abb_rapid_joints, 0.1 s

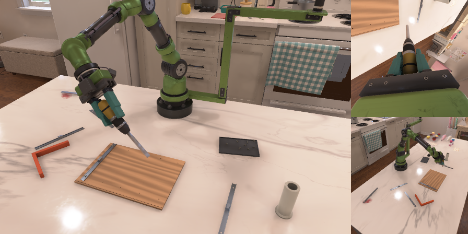R joints 30 24 16 86 21 79 -62, 500 2 262, 33 65 -68, -25 76 60, 35. Camera 988 351 632, -79 -28 -54, -33 95 -1
MoveAbsJ [30.0,24.2,16.1,86.2,21.0,78.8,-62.2], vmax, fine, tool0;
g_MoveTo 34.6;

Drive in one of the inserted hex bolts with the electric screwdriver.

MoveAbsJ [23.6,25.8,9.1,80.7,8.3,75.7,-46.1], vmax, fine, tool0;
g_MoveTo 24.7;
